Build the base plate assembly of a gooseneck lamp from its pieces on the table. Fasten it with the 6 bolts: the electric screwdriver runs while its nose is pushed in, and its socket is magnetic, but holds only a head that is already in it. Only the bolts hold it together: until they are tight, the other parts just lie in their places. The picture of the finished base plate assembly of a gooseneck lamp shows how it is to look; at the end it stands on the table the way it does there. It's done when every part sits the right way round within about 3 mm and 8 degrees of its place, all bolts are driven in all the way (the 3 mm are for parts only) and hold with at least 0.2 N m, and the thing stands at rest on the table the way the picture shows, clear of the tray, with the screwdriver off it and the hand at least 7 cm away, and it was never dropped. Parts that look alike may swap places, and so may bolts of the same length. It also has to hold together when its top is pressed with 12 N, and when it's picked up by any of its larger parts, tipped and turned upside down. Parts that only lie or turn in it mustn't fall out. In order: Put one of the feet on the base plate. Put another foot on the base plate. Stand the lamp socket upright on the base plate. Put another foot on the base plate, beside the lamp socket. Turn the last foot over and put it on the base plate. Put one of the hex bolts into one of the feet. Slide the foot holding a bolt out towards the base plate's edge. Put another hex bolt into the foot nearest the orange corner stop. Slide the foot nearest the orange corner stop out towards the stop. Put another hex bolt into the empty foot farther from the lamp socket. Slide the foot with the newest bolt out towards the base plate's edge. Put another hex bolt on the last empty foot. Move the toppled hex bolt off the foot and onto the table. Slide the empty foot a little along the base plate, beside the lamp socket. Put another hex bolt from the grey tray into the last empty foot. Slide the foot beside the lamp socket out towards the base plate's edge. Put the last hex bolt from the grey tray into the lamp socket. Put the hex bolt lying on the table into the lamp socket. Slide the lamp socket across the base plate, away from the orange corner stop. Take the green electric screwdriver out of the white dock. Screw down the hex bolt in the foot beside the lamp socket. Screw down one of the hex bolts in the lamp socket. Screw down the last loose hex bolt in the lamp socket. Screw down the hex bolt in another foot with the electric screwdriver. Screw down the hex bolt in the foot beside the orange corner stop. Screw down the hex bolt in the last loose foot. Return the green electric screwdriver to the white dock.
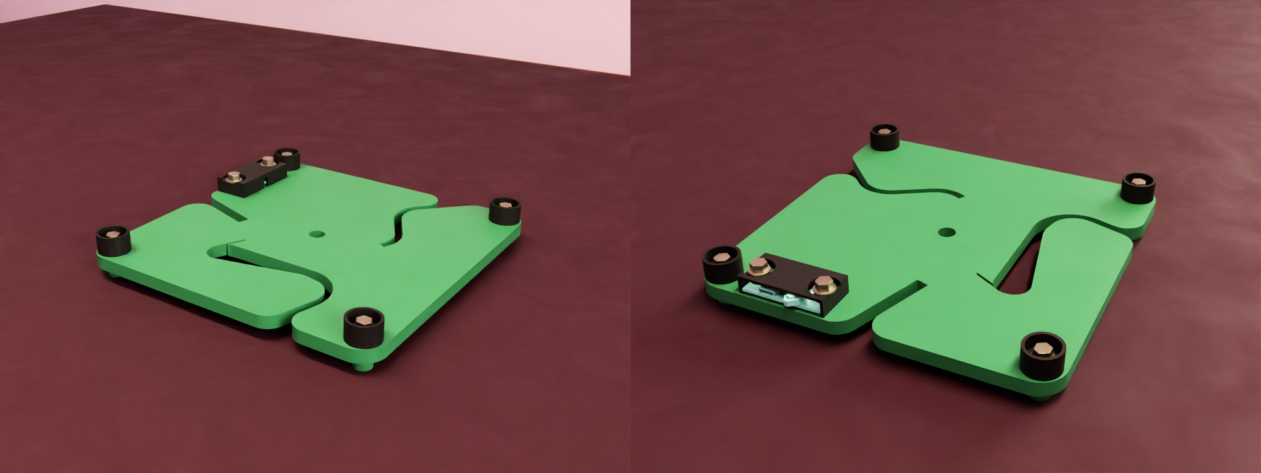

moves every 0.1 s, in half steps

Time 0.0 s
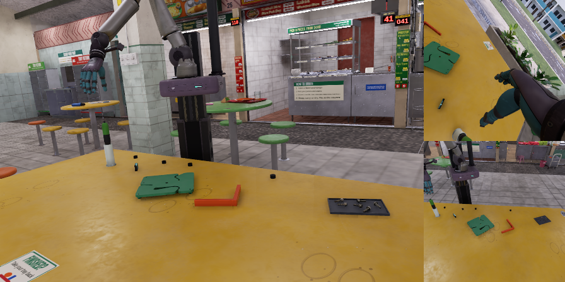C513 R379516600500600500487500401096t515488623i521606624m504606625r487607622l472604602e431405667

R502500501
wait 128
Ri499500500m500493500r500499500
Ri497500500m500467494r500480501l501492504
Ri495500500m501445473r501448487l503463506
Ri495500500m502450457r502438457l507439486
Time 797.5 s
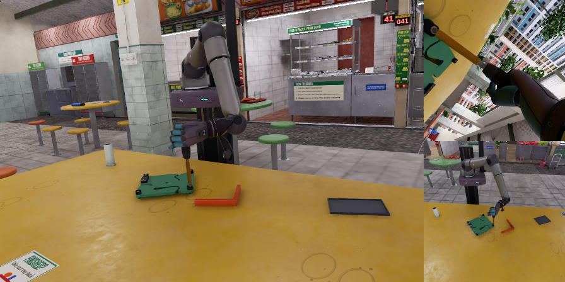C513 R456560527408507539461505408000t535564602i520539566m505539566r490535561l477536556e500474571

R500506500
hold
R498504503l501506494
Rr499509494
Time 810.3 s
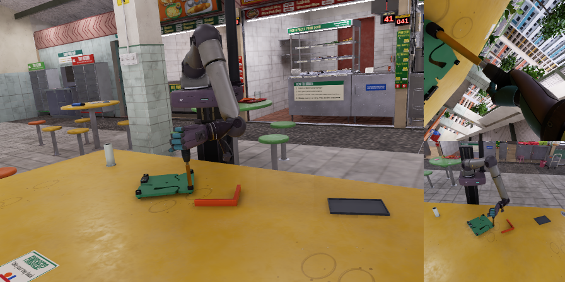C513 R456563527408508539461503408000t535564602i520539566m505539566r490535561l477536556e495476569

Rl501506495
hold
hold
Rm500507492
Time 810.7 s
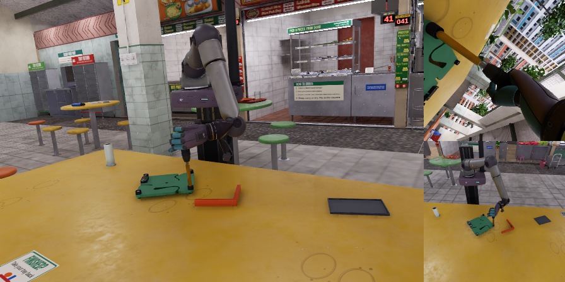C513 R456563527408508539461503408000t535564602i520539566m505539566r490535561l477536556e495476569

hold
Rl500507494
Rl501506494
hold
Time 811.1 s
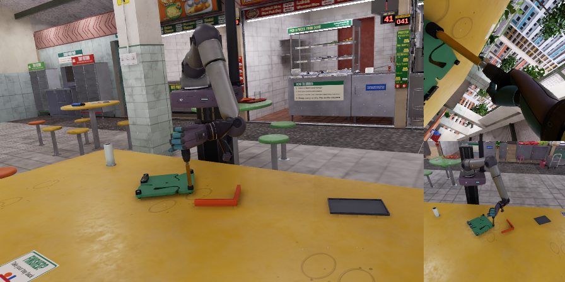C513 R456563527408508539461503408000t535564602i520539566m505539566r490535561l477536556e495476569

R498506503
hold
R498506506
R498506506
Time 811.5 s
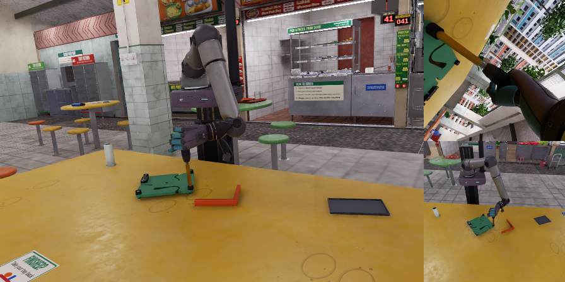C513 R456563527408508539461503408000t535564602i520539566m505539566r490535561l477536555e495476569

hold
hold
R498506506
hold
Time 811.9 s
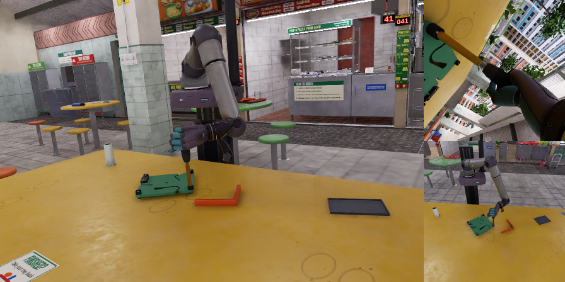C513 R456563527408509539461503408000t535564602i520539566m505539566r490535561l477536556e495476569

hold
R498508506l501506495
Rr500509493l501507494
R499506504m500506491
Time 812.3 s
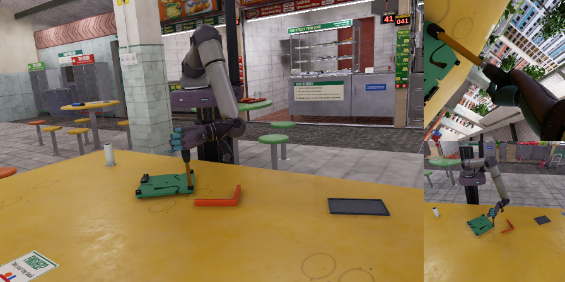C513 R456564528408509539461503408000t535564602i520539566m505539566r491535561l477536556e495476569

R499506504i500506491l501506495
Rr499509493
hold
Rl501507494
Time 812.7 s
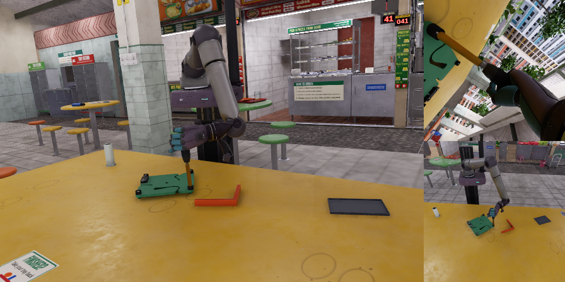C513 R456564527408509539461503408000t535564602i520539566m505539566r491535560l477535556e495476569

R498508506
Rl501506495
Rm500508491
R499506504i501506492
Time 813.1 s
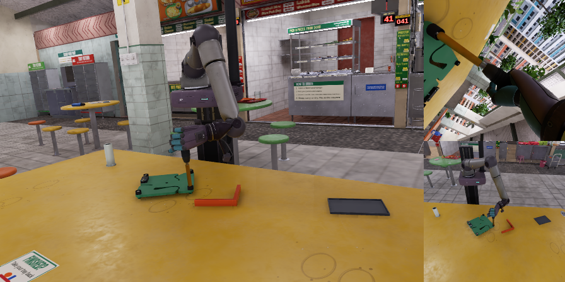C513 R455564527408509539461503408000t535564602i520539566m505539566r491535560l477535556e495476569

Rm500507492
Rl501506494
R498508506
hold
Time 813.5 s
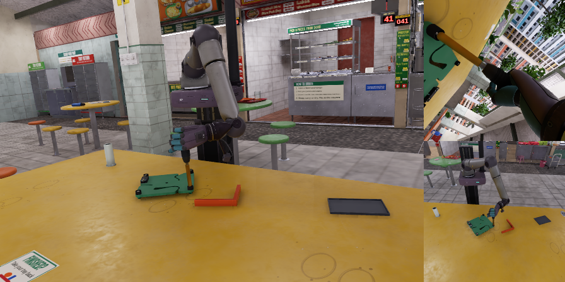C513 R455564527408509539461503408000t535564602i520539566m505539566r491535560l477535556e494476569

hold
hold
Rr498509493
R500506507
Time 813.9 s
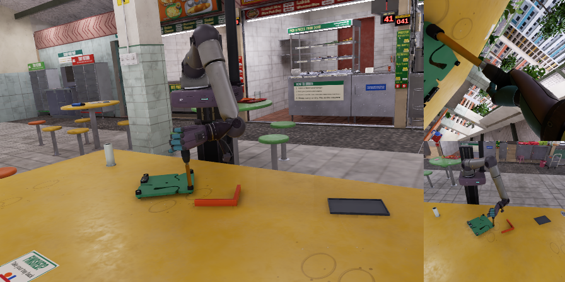C513 R455564527408509539461503408000t535564602i520539567m505539566r490535560l477535556e494476569

hold
hold
hold
R499508504m500506491
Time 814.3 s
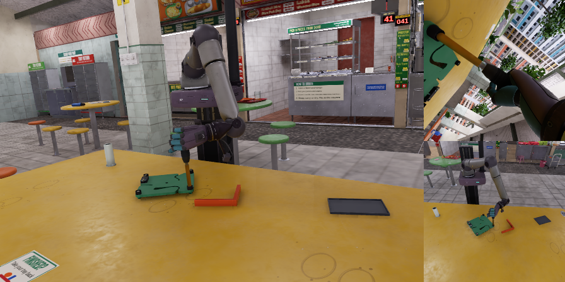C513 R455564528408509539461503408000t535564602i520539567m505539566r490535560l477535556e494476569

hold
hold
Rr500510494
hold
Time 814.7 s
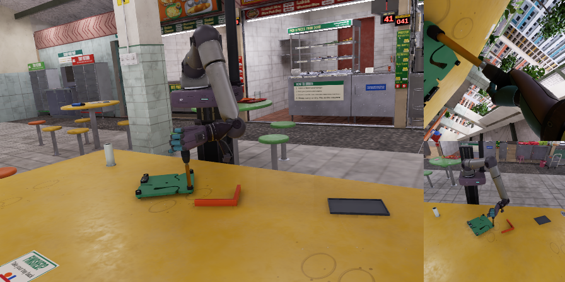C513 R455564527408509539461503408000t535564602i520539567m505538566r490535560l477535556e495477569

hold
Rl502506494
Ri501506492
Re471516490
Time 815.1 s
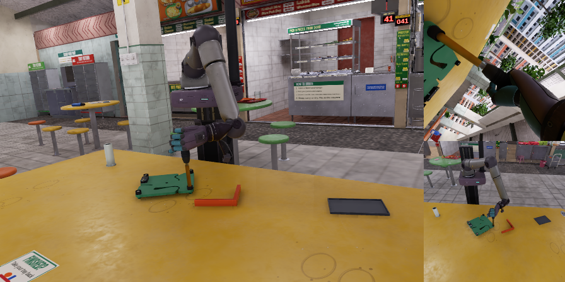C513 R455564527408508539461503408000t535564602i520539567m505538566r491535561l477535556e495477569

hold
hold
R499504504
R499504504
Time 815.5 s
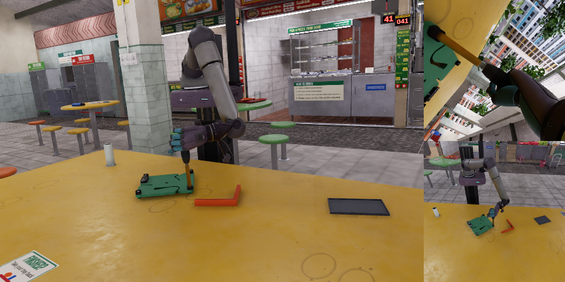C513 R455564527408508539461503408000t535564602i520539567m505538566r491535561l477535556e491478568

R499504502r498509493
hold
R499504502
hold
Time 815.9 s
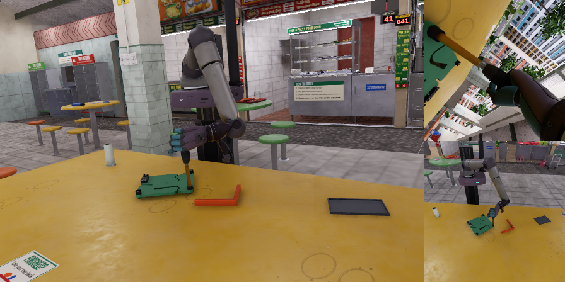C513 R455564527408508539461504408000t535564602i520539567m505538566r490535560l477535556e490478568

R499504504l501506495
R498504506
R497504505
hold
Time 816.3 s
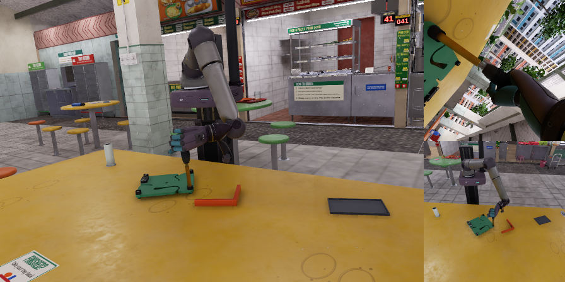C513 R455564527408508539461504408000t535564602i520539567m505538566r490535560l477535556e490478568

R496504502
Rr499509494
R499504502
hold
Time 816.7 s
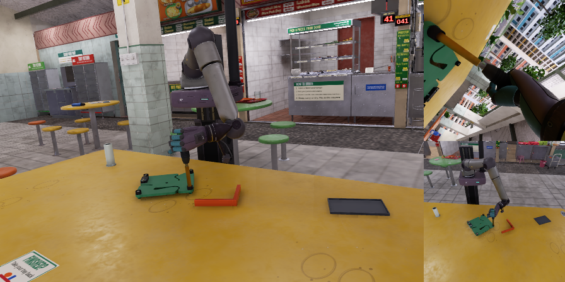C513 R455564527408508539461504408000t535564602i520539567m505538566r490535561l477535556e490478568

R501504503r500509493
hold
R501504506
hold
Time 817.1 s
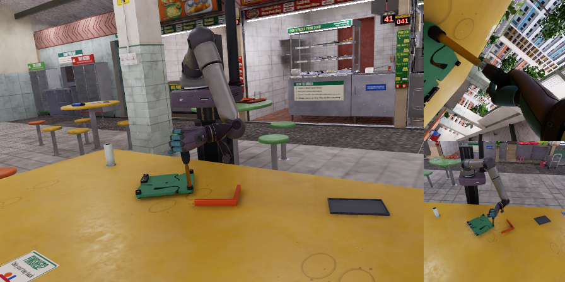C513 R455565527408508539461504408000t535564602i520539567m505538566r491535561l477535556e490478568

R499504504
hold
hold
Rl501506494
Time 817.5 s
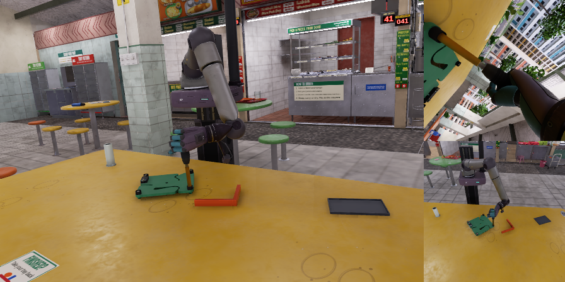C513 R455565527408508539461504408000t535564602i520539567m505539566r491535561l477535556e490478568

Ri501506491r499509493
hold
Re495512497
hold
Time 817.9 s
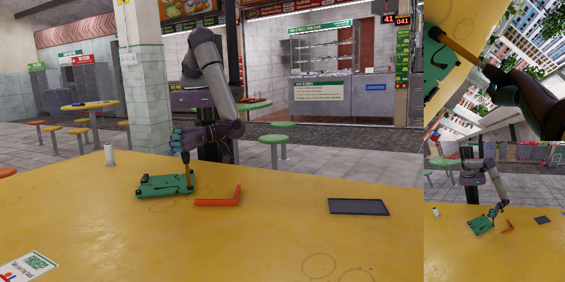C513 R455565527408508539461504408000t535564602i520539567m505538566r491535561l477535556e490478568

hold
hold
hold
Rr498509493
hold
hold
hold
hold
hold
hold
Rr499509494
Rm500507492
hold
Rr500509493
Ri500506492
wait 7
Ri501506492l502506494
Rr499509494
hold
hold
hold
hold
hold
Rm500506491r498509493
hold
hold
Rl501506495
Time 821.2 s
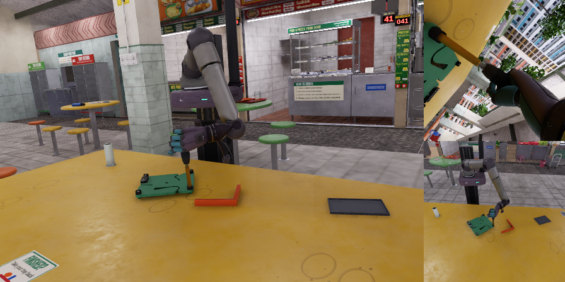C513 R455565527408508539461504408000t535564602i520539567m506538566r490535561l477535556e489479568

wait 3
Rr499509494
hold
R499502504
R499494504r500509493
R499486504m499507491
R498478506
R498470506
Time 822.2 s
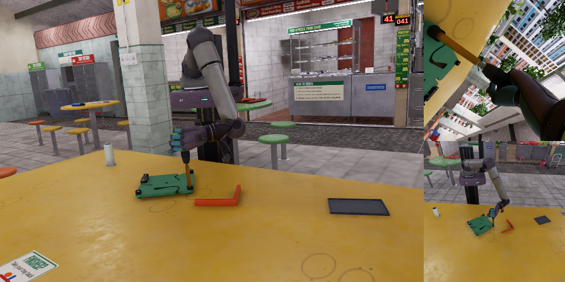C513 R455564527408507539461504408000t535564602i520539567m505538566r491535561l477535556e489478568

R499460509
R499458512500498500500
R500466524500496500500
R499478545500492500500
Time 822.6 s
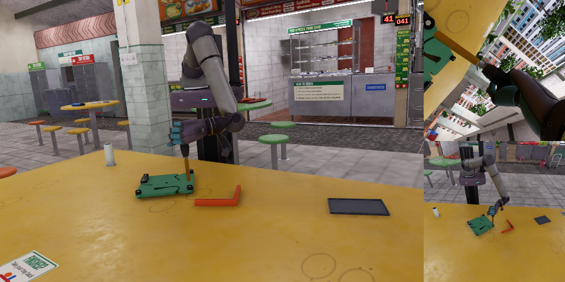C513 R455558528408506538462504408000t535564602i520539567m505538566r491535561l477535556e489472569

R496486570500488500500
R493490592498484499500m500507492
R494494609498482499500
R495496618498480499500r498509494
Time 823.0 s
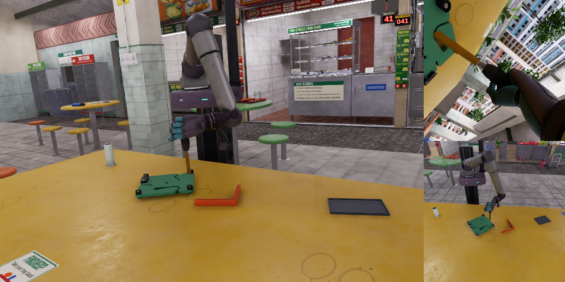C513 R454556541405506530470504405000t535564602i520539567m505539566r491535561l477535556e489465572

R495498622500478500500
R492498618501480498500l501506494
R491498605501482498500
R491498588500486500500r499509493
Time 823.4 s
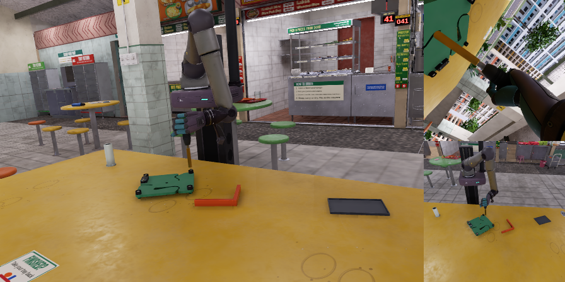C513 R453556559402506519481504402000t535564602i520539567m505539566r490535561l477535556e491462574

R492504565500490500500
R495510543m500506491
R496508524
hold
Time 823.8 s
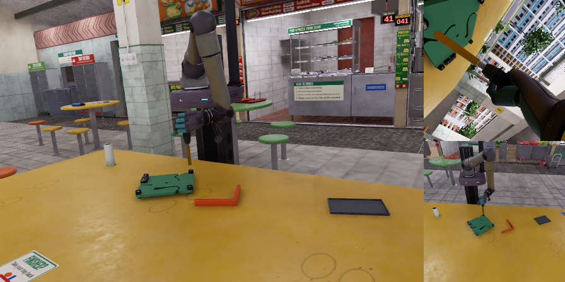C513 R453557567401506514486504401000t535564602i520539567m505538566r490535560l477535556e493464574

R498500506498500499500
hold
hold
hold
Rr500509494
hold
Rl501506495
hold
hold
hold
Rr499509493
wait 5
Rr498509494
hold
hold
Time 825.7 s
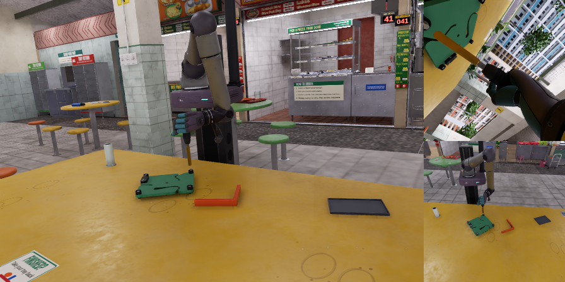C513 R452557567401506514486504401000t535564602i520539567m506539566r490535561l477535556e493464573

hold
hold
Rm501507492r499509493
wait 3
R499502504m500507492
R500508507
R502514508498500499500
R502516508m499507491e518518495
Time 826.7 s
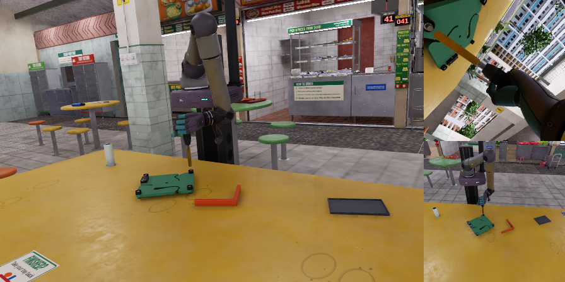C513 R453559568401506514486504401000t535564602i520539567m506539566r490535561l477535556e494465573

R501512506497500498500
R501508503e528508502
R499506502r500509493
R501504503
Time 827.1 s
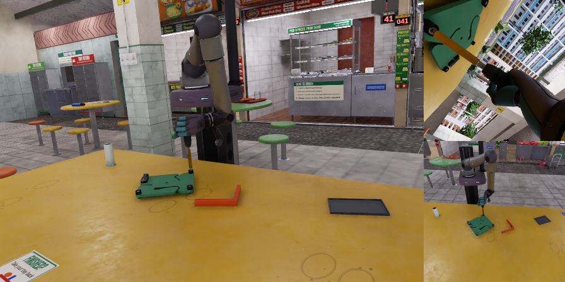C513 R453561568401506514486503401000t535564602i520539567m505539566r491535560l477535556e497467573

hold
R499502502
R497502501
R496504499
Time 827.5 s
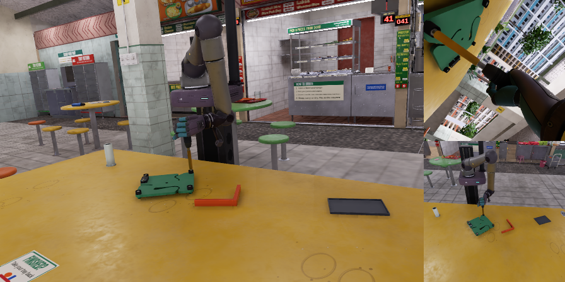C513 R453561568401507514486503401000t535564602i520539567m505539566r491535560l477535556e498468573

R496504499
R496504499r499509494
hold
R497502501
R497502501
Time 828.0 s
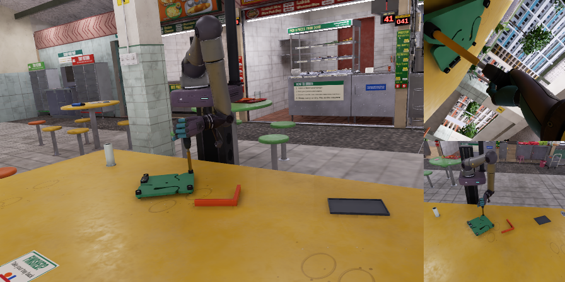C513 R452562567401507514486503401000t535564602i520539567m505539566r491535561l477535556e497469572

R497504501
R499506502r498509493
hold
R499506504m500506491
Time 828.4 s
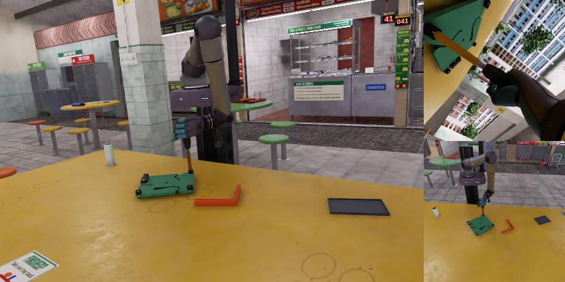C513 R452563567401507514486503401000t535564602i520539567m505539566r490535561l477535556e497469572

hold
hold
R499504502
hold
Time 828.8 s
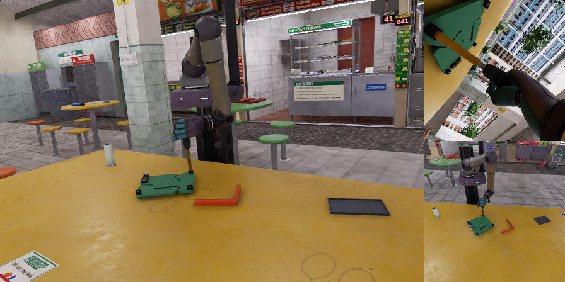C513 R452563567401508514486502401000t535564602i520539567m505538566r490535560l477535556e497469572

R501504503r500509494
hold
hold
hold
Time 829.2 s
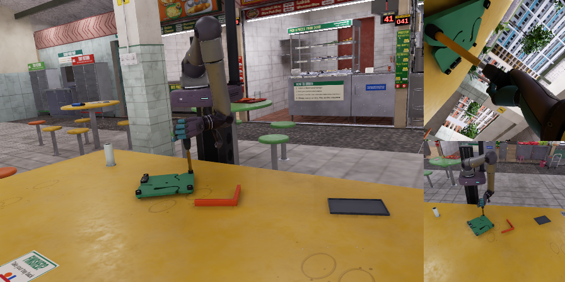C513 R452563567401508514486502401000t535564602i520539567m505538566r491535561l477535556e497469572

Rm501507491
Rr499509493
hold
hold
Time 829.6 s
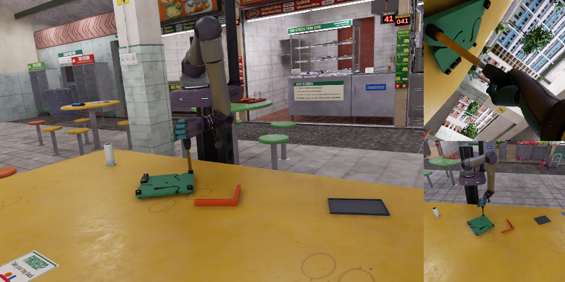C513 R452563567401508514486502401000t535564602i520539567m506538566r491535561l477535556e497469572

hold
Rm500507491
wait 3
Rm499507491
R499504504
hold
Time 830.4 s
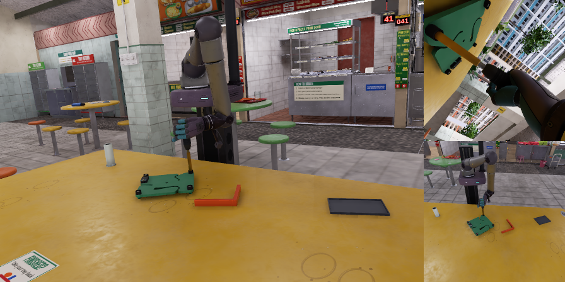C513 R452563567401508514486502401000t535564602i520539567m505538566r491535560l477535556e497469572

hold
R499504504
R499506504
hold
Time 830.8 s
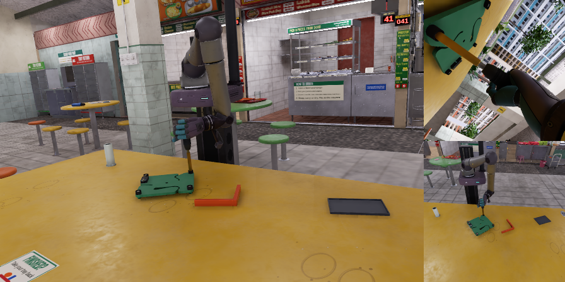C513 R452564567401508514486502401000t535564602i520539567m505538566r491535560l477535556e497470572

hold
hold
hold
Rm500507492l501506494
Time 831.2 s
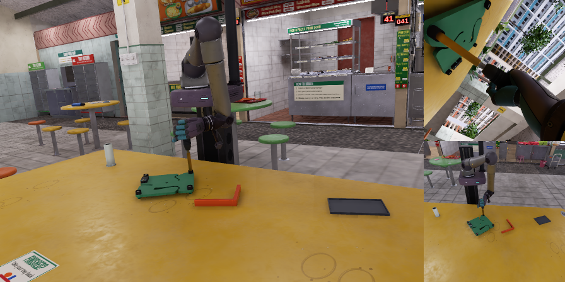C513 R452564567401508514486502401000t535564602i520539567m505538566r491535560l477535556e497470572

R501504503
R499506502
hold
hold
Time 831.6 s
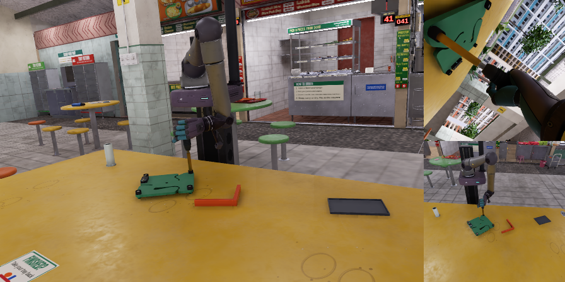C513 R452564567401508514486502401000t535564602i520539567m505539566r491535560l477535556e497470571

hold
R499504504
hold
R499504504m501507491
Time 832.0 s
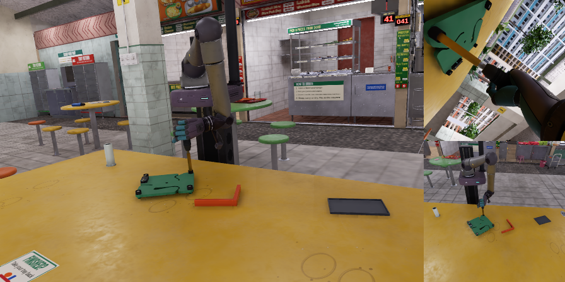C513 R452564567401508514486502401000t535564602i520539567m505539566r491535560l477535556e497470571

hold
R499506504
Rl501506495
hold
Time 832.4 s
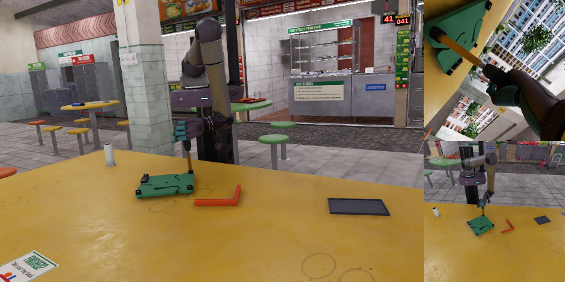C513 R452565567401508514486502401000t535564602i520539567m506539566r491535560l477535556e497471571

Rr498510494
Rm500507491
Ri501506492
Rm499506491r499509493
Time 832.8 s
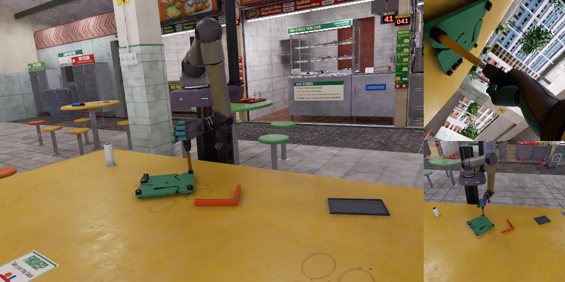C513 R452565567401508514486502401000t535564602i520539567m506539566r490535561l477535556e498471571

hold
hold
Re543504512
hold
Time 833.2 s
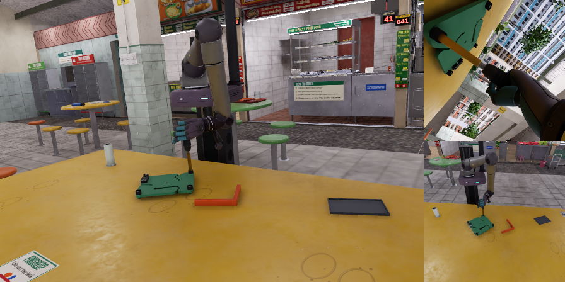C513 R452565567401508514486502401000t535564602i520539567m505539566r490535561l477535556e498471572

R501502503
hold
hold
Rm500506491
